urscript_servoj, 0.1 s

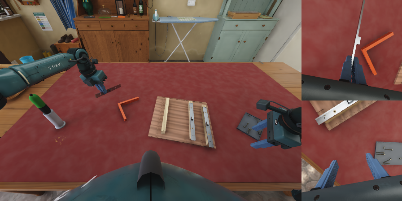R joints 37 103 -53 130 -95 61 -29, 324 -393 123, 21 5 -98, 86 -49 15, 64. L joints 84 39 -89 64 -84 76 10, 596 256 112, 7 -21 -98, -25 -95 19, 4. Torso joints 353. Base. Head 0 45. Camera 111 0 523, 71 0 -71, 0 -100 0
servoj([0.6482, 1.7971, -0.9177, 2.2687, -1.6549, 1.0579, -0.4995]) # right
rq_move(106) # right
servoj([1.4584, 0.6845, -1.5468, 1.1214, -1.4630, 1.3313, 0.1694]) # left
rq_move(246) # left
set_torso([0.353])
set_base([0.000, 0.000, 0.0000])
set_head([0.0004, 0.7837])

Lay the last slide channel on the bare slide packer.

servoj([0.6813, 1.6406, -0.8561, 2.2873, -1.7476, 1.1656, -0.4329]) # right
rq_move(187) # right
servoj([1.4713, 0.7232, -1.5555, 1.1784, -1.2639, 1.4148, -0.0321]) # left
rq_move(255) # left
set_torso([0.356])
set_head([0.0029, 0.7836])
